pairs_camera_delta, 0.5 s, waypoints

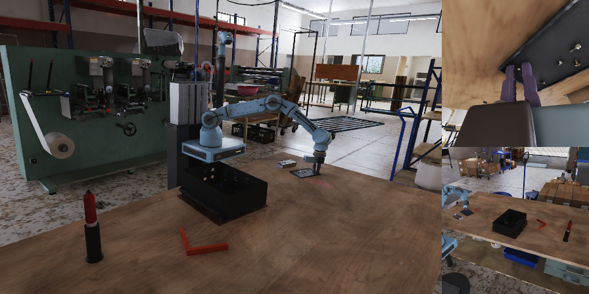R 532 135 1569, -5 96 28, -99 -8 10, 10. Base. Camera 559, 4 -96 -28

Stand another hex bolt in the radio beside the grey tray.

position x=+0 y=+1 z=+0 grip=-6 | base forward=+0 left=+0 turn_left=+0.0
